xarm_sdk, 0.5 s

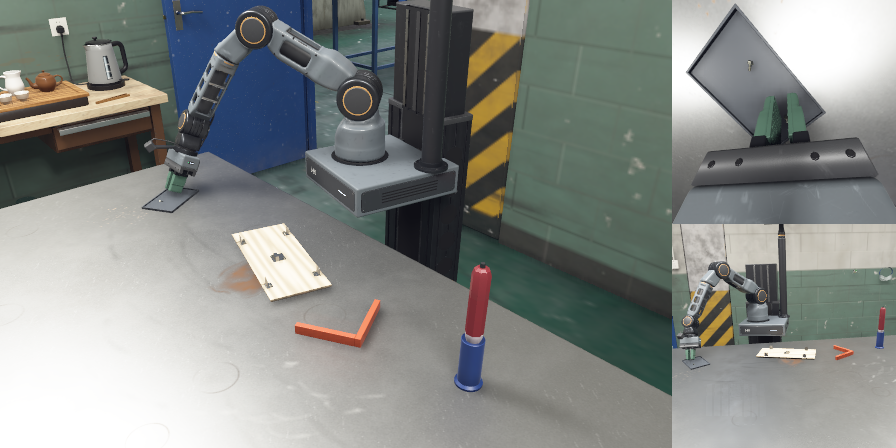R 524 -264 782, 45 10 -89, 21 -98 0, 12. Base. Camera 825 1337 1477, -40 -79 -47, -89 46 -2
arm.set_servo_cartesian([524.0, -264.4, 782.5, -179.8, -27.5, 12.1])
arm.set_gripper_position(111)
base.move(0.0, 0.0, 0.0)

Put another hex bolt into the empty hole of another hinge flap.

arm.set_servo_cartesian([519.7, -265.7, 800.3, -179.9, -25.0, 12.6])
arm.set_gripper_position(84)
